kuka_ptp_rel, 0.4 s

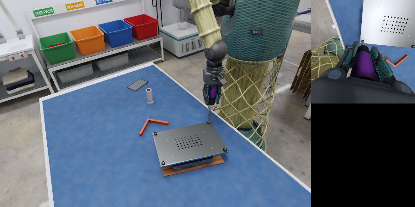R joints 137 16 20 126 -62 -29 -140, 588 -149 253, 1 1 -100, 38 -93 0, 35. Torso joints 761. Base. Camera 1362 -61 831, -71 -35 -61, -37 92 -9

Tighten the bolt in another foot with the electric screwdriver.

PTP_REL {A1 -0.20, A2 -0.19, A3 -0.09, A4 -0.06, A5 -0.13, A6 0.26, A7 0.16}
GRIP(25.0)
